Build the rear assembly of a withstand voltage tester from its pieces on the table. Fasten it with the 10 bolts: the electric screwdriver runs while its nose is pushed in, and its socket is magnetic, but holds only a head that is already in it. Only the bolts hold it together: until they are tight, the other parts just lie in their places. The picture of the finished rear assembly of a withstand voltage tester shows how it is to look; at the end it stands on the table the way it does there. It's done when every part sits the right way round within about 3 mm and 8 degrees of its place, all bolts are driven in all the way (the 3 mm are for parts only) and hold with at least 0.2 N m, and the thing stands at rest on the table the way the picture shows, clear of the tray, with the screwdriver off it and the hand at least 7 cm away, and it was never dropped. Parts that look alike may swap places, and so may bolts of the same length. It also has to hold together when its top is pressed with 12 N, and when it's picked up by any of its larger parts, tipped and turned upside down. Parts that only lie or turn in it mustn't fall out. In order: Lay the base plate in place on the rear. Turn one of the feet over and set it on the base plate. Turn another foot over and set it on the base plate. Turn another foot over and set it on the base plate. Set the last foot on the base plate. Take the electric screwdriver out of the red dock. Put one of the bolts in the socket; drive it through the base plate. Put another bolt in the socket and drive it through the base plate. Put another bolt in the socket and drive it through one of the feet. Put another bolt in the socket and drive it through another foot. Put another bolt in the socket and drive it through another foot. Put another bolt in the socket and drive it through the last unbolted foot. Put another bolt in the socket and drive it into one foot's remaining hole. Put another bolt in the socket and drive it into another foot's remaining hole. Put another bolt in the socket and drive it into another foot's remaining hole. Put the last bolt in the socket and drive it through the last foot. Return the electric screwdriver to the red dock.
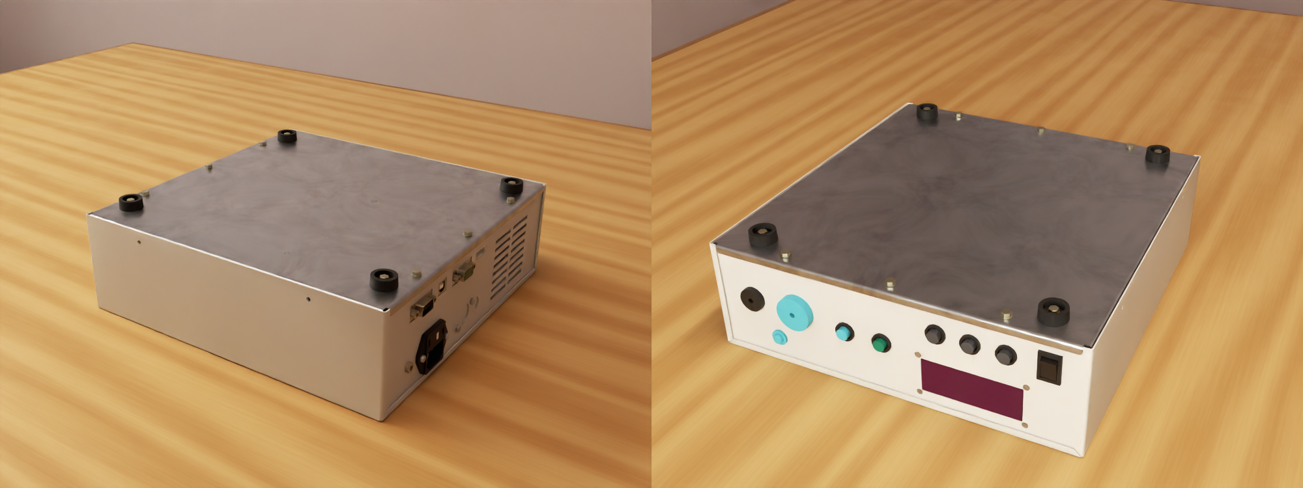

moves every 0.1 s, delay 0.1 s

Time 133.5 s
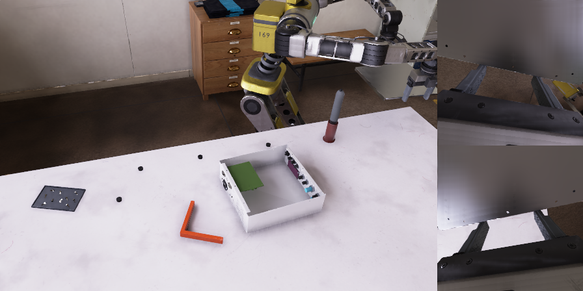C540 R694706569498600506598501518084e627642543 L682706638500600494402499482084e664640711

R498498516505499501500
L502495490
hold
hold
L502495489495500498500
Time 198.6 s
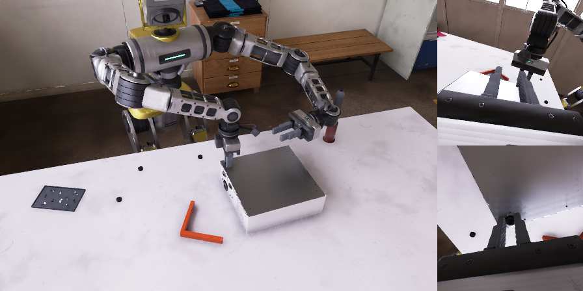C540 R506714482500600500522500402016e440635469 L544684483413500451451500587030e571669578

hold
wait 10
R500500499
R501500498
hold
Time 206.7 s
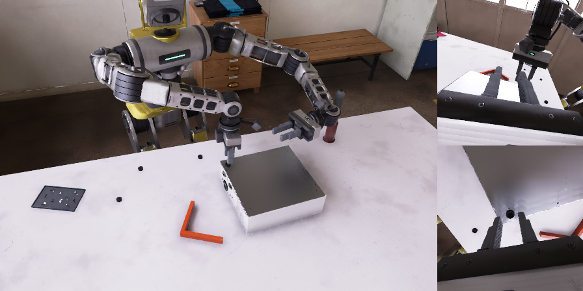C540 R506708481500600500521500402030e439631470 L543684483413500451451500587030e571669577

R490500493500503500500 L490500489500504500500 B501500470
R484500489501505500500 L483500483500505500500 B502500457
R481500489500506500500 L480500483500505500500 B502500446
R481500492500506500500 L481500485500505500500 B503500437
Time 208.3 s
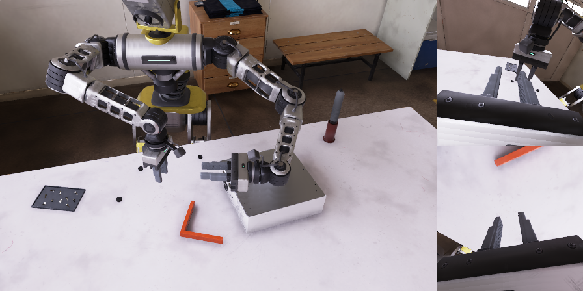C540 R455708460500600501470501405030e390631483 L488684443400500501501500600030e558669511

R503500500
R501500500500500500500
hold
hold
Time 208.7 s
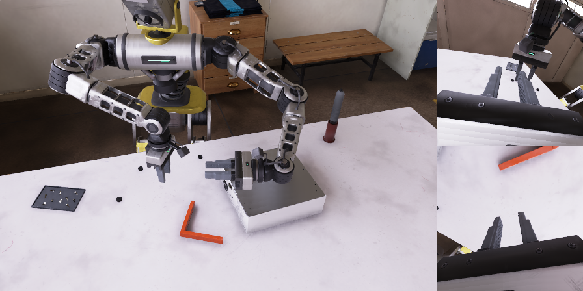C540 R455708460500600501471501404030e391632483 L489684443400500501501500600030e559669512

hold
L501500500
L500500500
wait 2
R500500500500500500506
R497500504500499500500
R492501509500498500500
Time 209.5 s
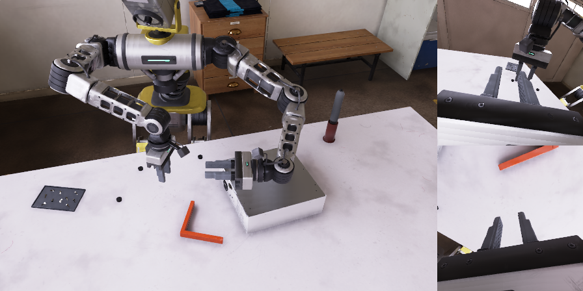C540 R455708460500600501471501404036e390631483 L488684443400500501501500600030e559669512

R485501518500496500500
R478501527500494500500
R473500534500493500500
R471500539500492500500
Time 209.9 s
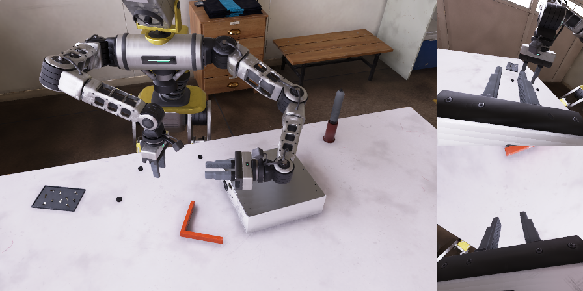C540 R446709472500600500479500402036e380628485 L488684443400500501501500600030e559669512

R469502540501491500500
R468506539501491500500
R471514534501491501500
R477522530501491501500e486504503
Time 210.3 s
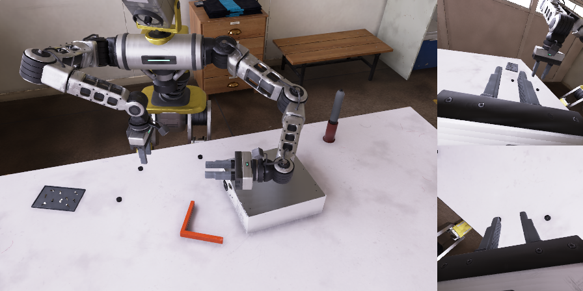C540 R434711487500600500491500400036e367626488 L488684443400500501501500600030e559669512

R481528524501492500500
R484531519500493500500
R489525514500495500500
R494515509500497500500
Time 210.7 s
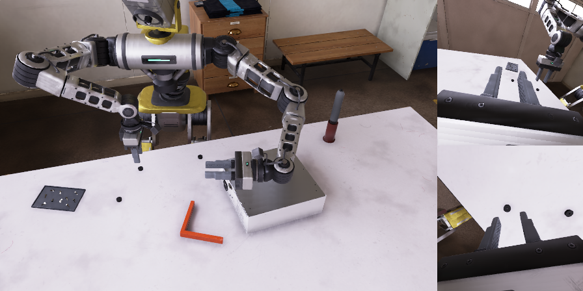C540 R425724497500600501503501400036e364632488 L488684443400500501501500600030e559669512

R497507504
hold
hold
R500500500
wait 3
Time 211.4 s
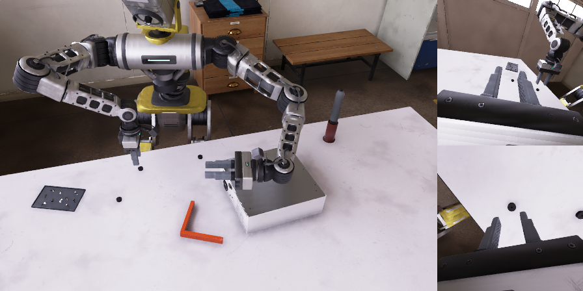C540 R424726498500600501504501400036e364633488 L488684443400500501501500600030e559669512

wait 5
R501502499
R502505498
R503510498
R503515497
R503516497
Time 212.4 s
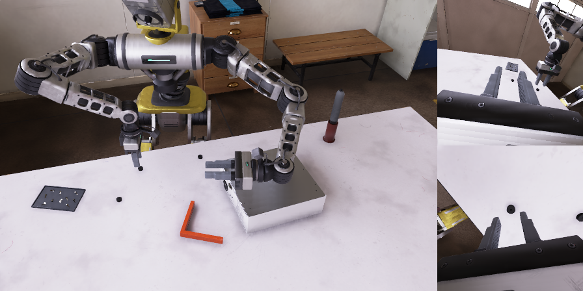C540 R425729497500600501504501400036e366636486 L488684443400500501501500600030e559669512

R503514498
R503510498
R501506499
R500503500
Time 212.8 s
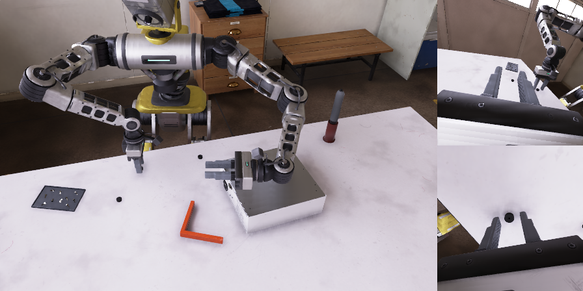C540 R427735496500600501504501400036e368640485 L488684443400500501501500600030e559669512

hold
hold
R500500500500499500473
hold
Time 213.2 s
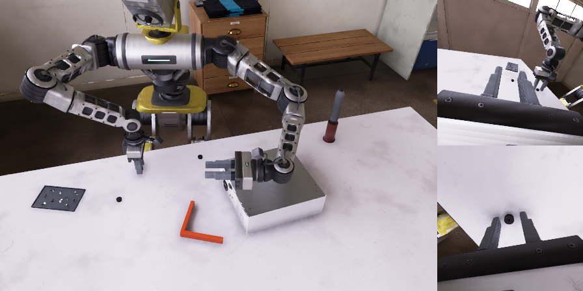C540 R427735496500600501504501400036e368640485 L488684443400500501501500600030e559669512

hold
hold
hold
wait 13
L500500500500500500503
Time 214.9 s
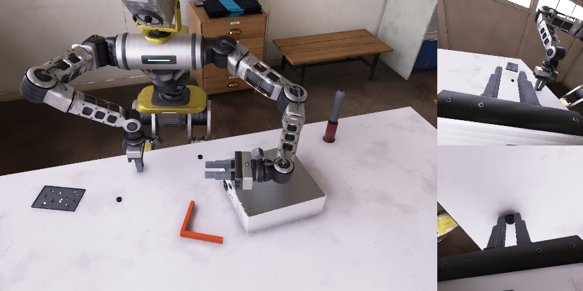C540 R427735496500600501505501400017e368640485 L488684443400500501501500600030e559669512

R500498500e503496500 L497500501
R501495500 L492499503500500500496
R502489498500501498500 L483498506
R505483495500501495500 L473496509
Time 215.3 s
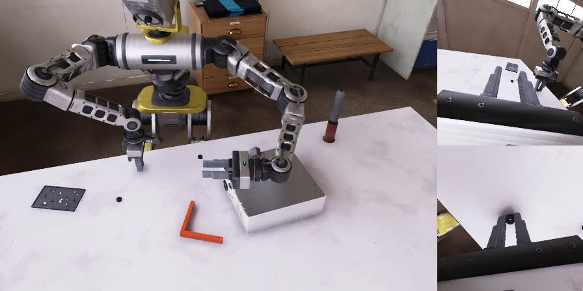C540 R427731496502600501504500400017e367638486 L483683445400500501501500600029e559669512

R511478488501500488500 L466494513
R517473481501500481500 L464494514
R523470473500501474500 L470495511
R528468468500501469500 L481497507
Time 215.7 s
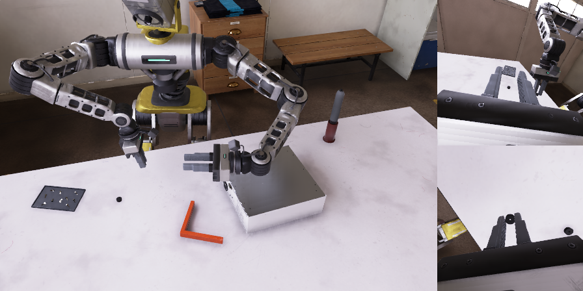C540 R436719486534594502504500400017e355636491 L469680450400500501501500600029e558670512

R530466465500501465500 L491498504
R531462463500501463500
R530461463500501463500
R529462464500501465500
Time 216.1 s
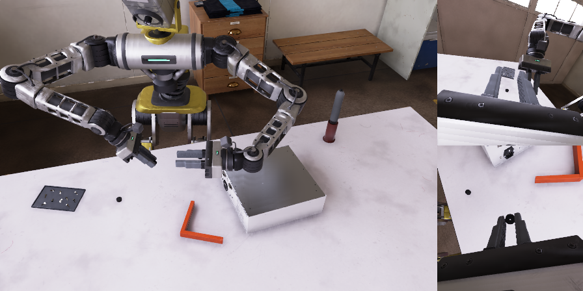C540 R449702470578563502502500400017e343649498 L467680451400500501501500600029e558670512

R527462465500501465500
R527460465500501465500
R524462468501501468500
R521467472501500471500
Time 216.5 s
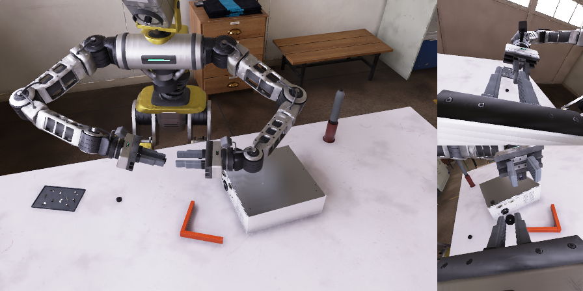C540 R460685455598519501501500400017e348671499 L468680451400500501501500600029e558670512

R516475479500500478500
R510485487500500486500
R506492494500500493500
R503497499500500497500
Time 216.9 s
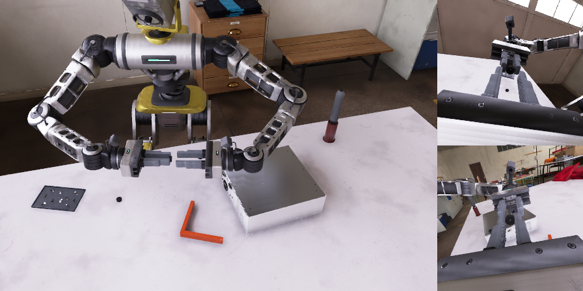C540 R464679450600501501501500400017e356682499 L468680451400500501501500600029e558670512

hold
R500500501
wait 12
L499500500
L496499500
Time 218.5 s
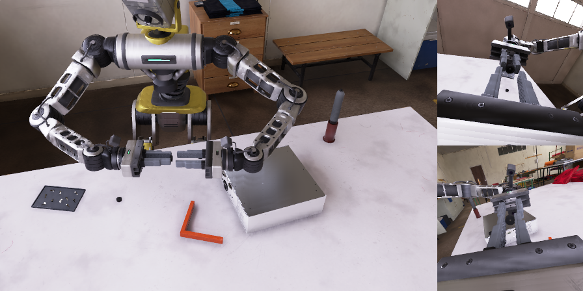C540 R464679450600500501501500400017e356682499 L467680451400500501501500600029e558670512

L493499500
L493499500
L494499501
L495500501
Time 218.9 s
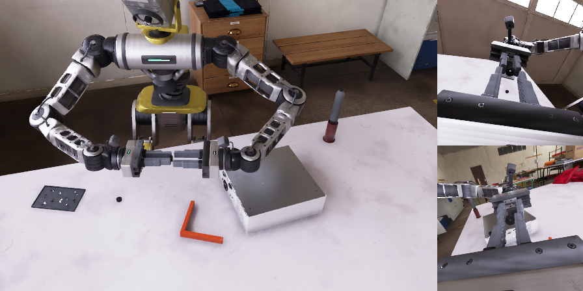C540 R464679450600500501501500400017e356682499 L465680450400500501501500600029e557671511

L496500500
L497500500
hold
hold
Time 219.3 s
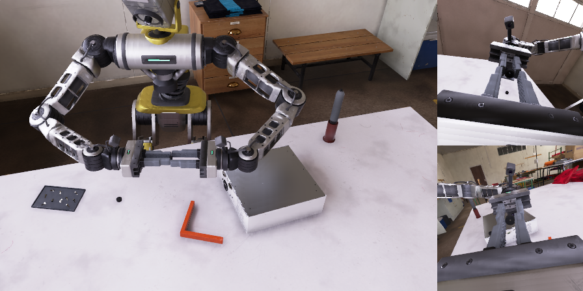C540 R464679450600500501501500400017e356682499 L464680451400500500500500600029e557671511

L499500500500500500480
hold
hold
hold
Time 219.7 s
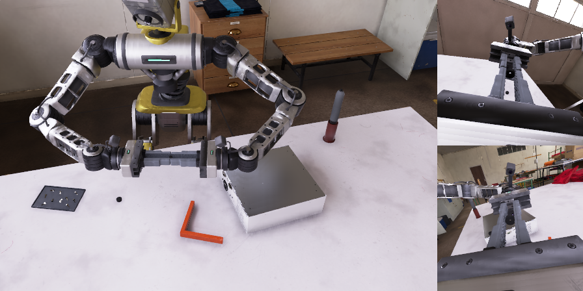C540 R464679450600500501501500400017e356682499 L464680450400500500500500600016e557671511

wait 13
R501500500500500500514
R501500500500500500513
R501500500
hold
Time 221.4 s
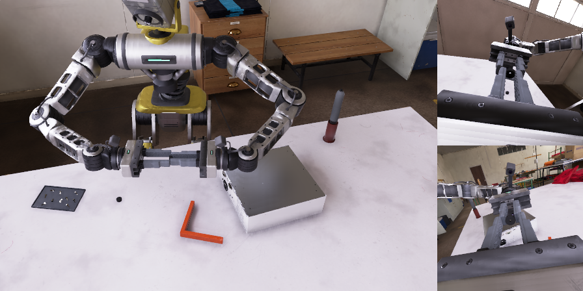C540 R464679450600500500500500400030e356682499 L464680450400500500500500600016e557671511

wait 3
R500500501 L500500501
R496500501 L504500501
R492501500501500501500 L511500500501500499500
R484502501502500505506 L520501500504499496500
R475503504503500510500 L529502500508498492500e514482510
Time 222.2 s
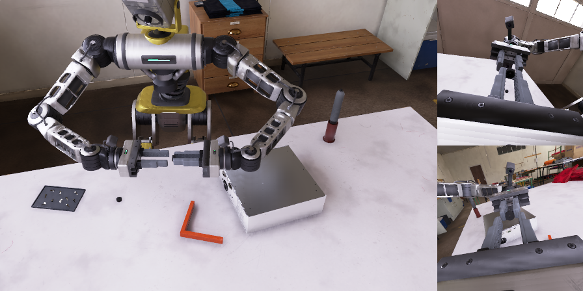C540 R458680451600505500500502400036e353680500 L470680451400505500499496600016e559669513

R465505508505501517500 L538503501513498487500
R457506511508502525500 L545504501518497483500
R455508512509503529500e469445510 L549505501520495480500
R456510511509503529500 L552505501521494479500
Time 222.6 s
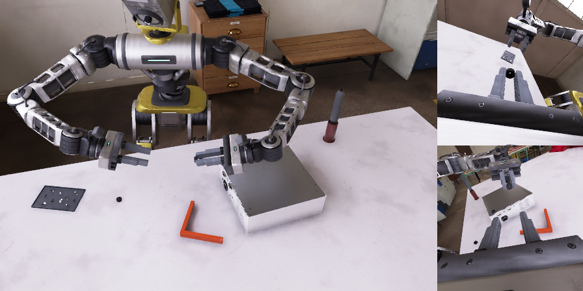C540 R442683455593537500495511401036e339661504 L487682451404527498491473596016e566658519

R460517510509505530500 L552505501521492479500
R464527508508507532500 L550505500519491479500
R470536506507508532500 L550505501518489479500
R477543503506508531500 L552505501518488479500
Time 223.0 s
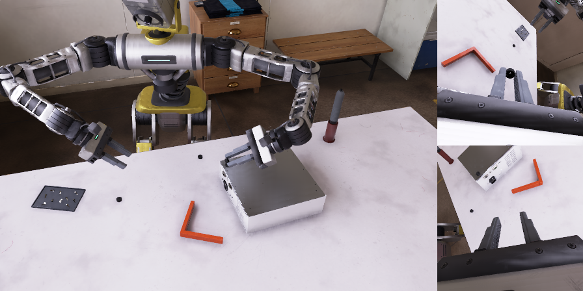C540 R425696458562579498476516404036e335647506 L513684452419559498462451579016e569651524

R481548502506509531500e520483480 L553505500517486479500e502485504
R481551502506510533500 L553504500516484478500
R481547502504509531500 L553505501515483478500
R482540502503508527500 L553507500513482478500
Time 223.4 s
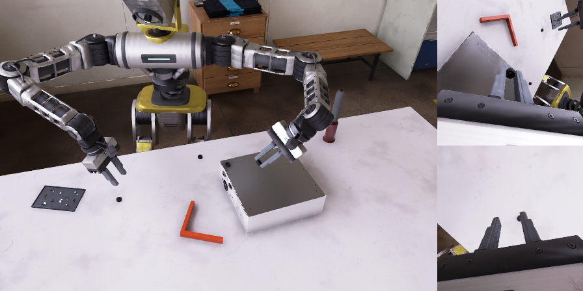C540 R417718459519598499458507410036e346642496 L537686453443582498430453553016e570646526

R486530502503506521500 L552511499511481478500
R491521502502504514500 L550517500509480478500
R495512501501503508500 L547524501508479479500
L543528500506480480500
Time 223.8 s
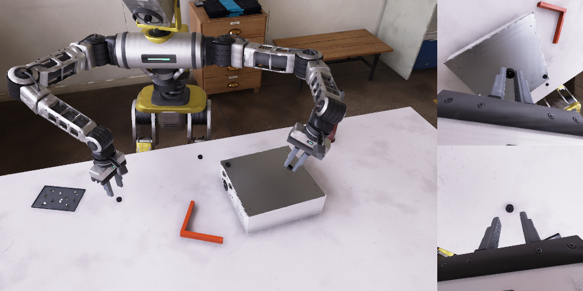C540 R413725460500600501452501412036e354643491 L556693453469595497408471525016e571644527

L540530500504481481500
L538528499503482482500
L531522499503485486500
L520513500502490490500e498498496
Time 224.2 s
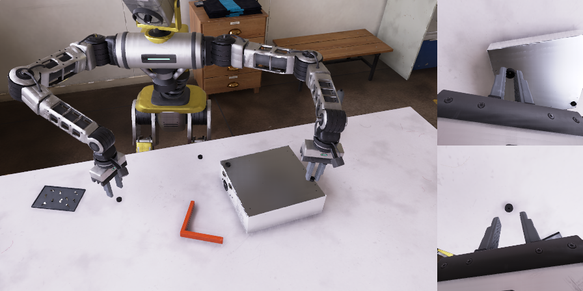C540 R413725460500600501452501412036e354643491 L573705453496600499400496496016e570646526

L511507501501495494500
hold
hold
hold
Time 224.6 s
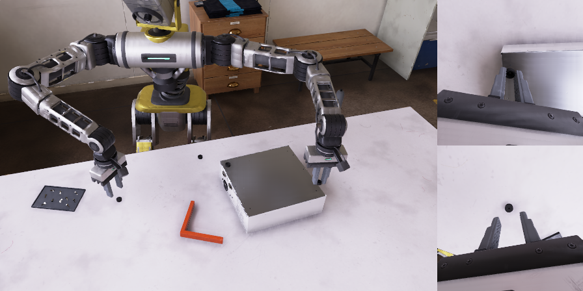C540 R413725460500600501452501412036e354643491 L575706453500600499400500493016e570645526

hold
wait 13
L501502500
L501504500
L500508500
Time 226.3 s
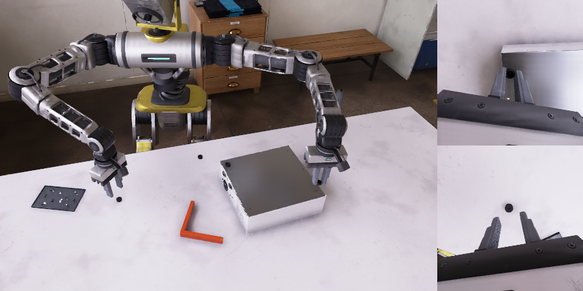C540 R413725460500600501452501412036e354643491 L575708453500600499400500493016e570645525

L499512500
L499514500
L499513500
L500509500
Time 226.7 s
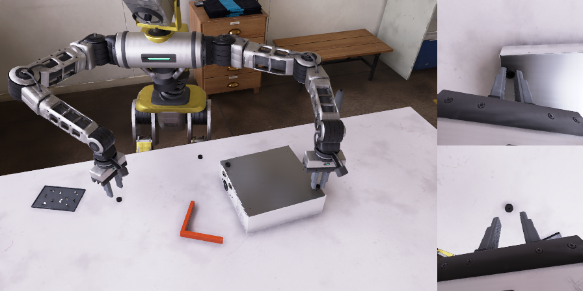C540 R413725460500600501452501412036e354643491 L575713453500600500400500493016e570647525

L500506500
L500503500
L500502500
hold
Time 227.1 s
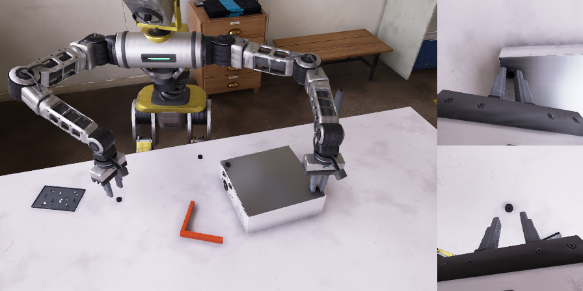C540 R413725460500600501452501412036e354643491 L575715453500600499400500493016e570647525

hold
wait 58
L500500500500500500515
L500500500500500500514
hold
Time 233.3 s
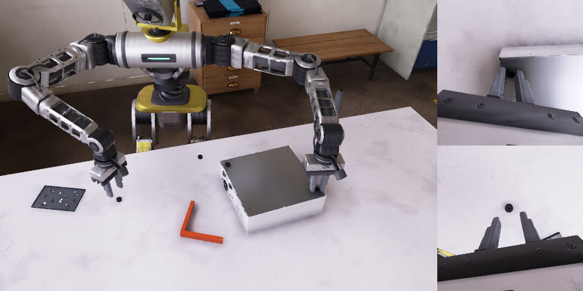C540 R413725460500600501452501412036e354643491 L575715453500600499400500493031e570647525

hold
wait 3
L500497500
L500493500
L500490500
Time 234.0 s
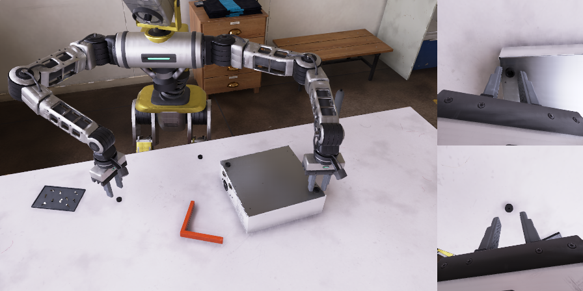C540 R413725460500600501452501412036e354643491 L575713453500600499400500493030e570647525

L500488500
L500489500
L500492500
L500496500
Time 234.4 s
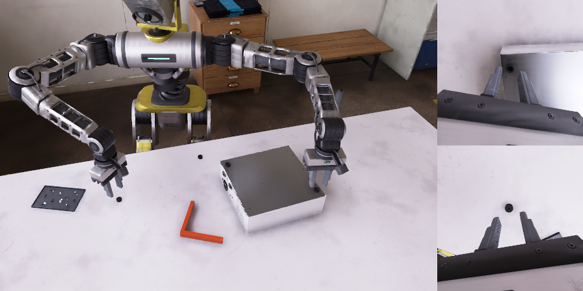C540 R413725460500600501452501412036e354643491 L575709454500600499400500493030e570646525

hold
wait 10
R500501500
R501504500
R502507500
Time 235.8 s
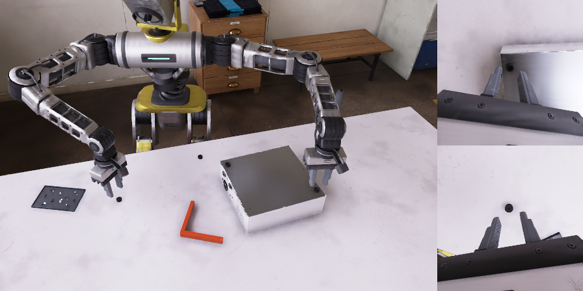C540 R413727460500600501452501412036e355643490 L575708453500600499400500493030e570646525

R503511500
R504515499
R504516499
R502514499
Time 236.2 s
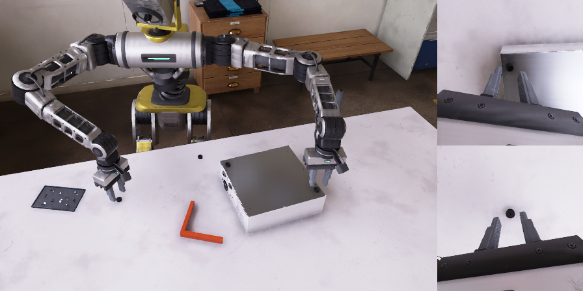C540 R415733459500600501452501413036e357646489 L575708453500600499400500493030e570646525

R501509500
R501506501
hold
hold
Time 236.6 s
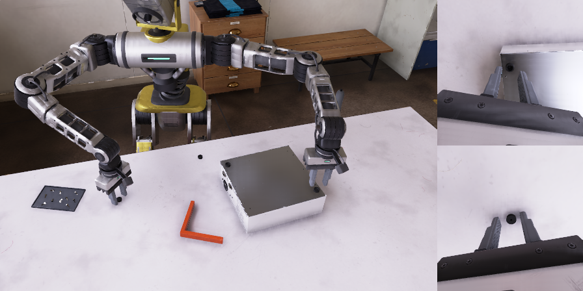C540 R415735460500600501452501412036e358648489 L575708453500600499400500493030e570646525

R500499499500500500473
R499500500
R499500500
hold
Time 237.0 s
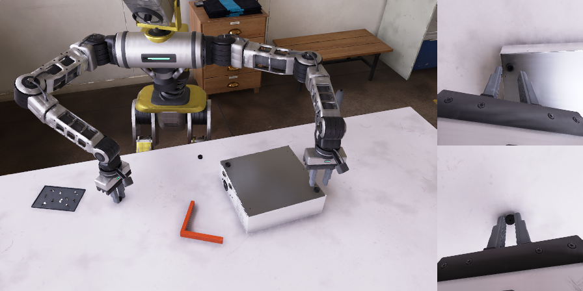C540 R415735460500600501452501412017e358648489 L575708453500600499400500493030e570646525

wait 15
R500499500 L497499500500501501503
R500496500 L491497500500504503500
R502490500500499498500 L481495499499508507495
R507482499499498494500 L468493498497513513500
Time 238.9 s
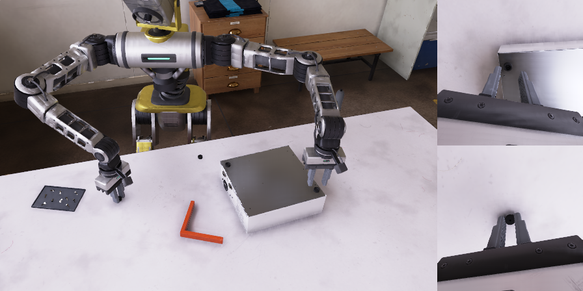C540 R415734460501600501452501412017e357647489 L572708453496600499400496497032e570646526

R515475497499496487500 L457492499496517517500
R527470495499493478500 L450490500496520520500
R537466494497490470500 L446489500494522521500
R543462492495489464500 L445488499492522522500
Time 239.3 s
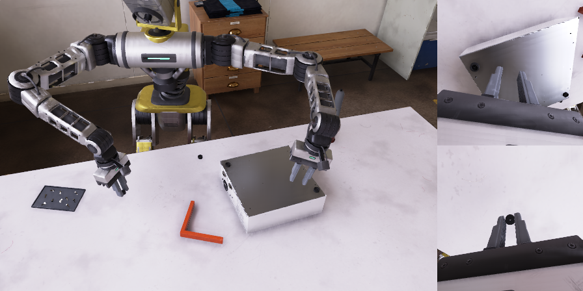C540 R424722458526597500461511409017e350647493 L553704453470595498408471525029e570647526

R546458492494489460500 L446488500490521522500e499502498
R547454492492490458500 L446487500488520522500
R547453491490491457500 L446486500486519523500
R546455491488493458500 L444486499485519524500
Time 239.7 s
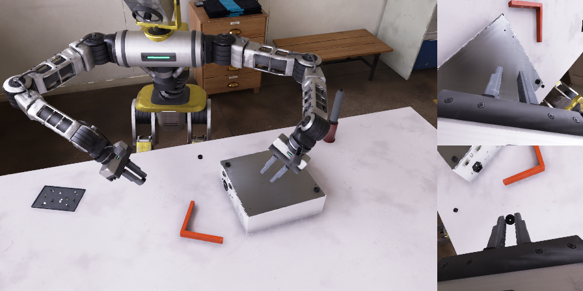C540 R447700454581559501489516402017e346660498 L526697453436577497438451562029e570649525

R542457492488495461500 L444485498483517524500
R535460493489497465500 L446485498481515523500
R526467494492498471500 L448485499480513522500
R517478496494499480500 L449485500480511522500e494513491
